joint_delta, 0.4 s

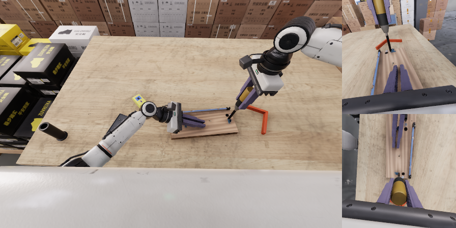R joints 83 56 -88 104 85 -86 -42, 456 -273 164, 0 1 -100, 100 0 0, 34. L joints 21 8 -41 75 81 -56 105, 422 -137 38, 0 -90 -43, -100 0 0, 9. Torso joints 399. Base. Camera 137 2 592, 52 1 -85, 1 -100 0

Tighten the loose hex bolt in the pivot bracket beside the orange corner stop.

R494498497499496505501490 L501500497494500503497501 T502 B500500500
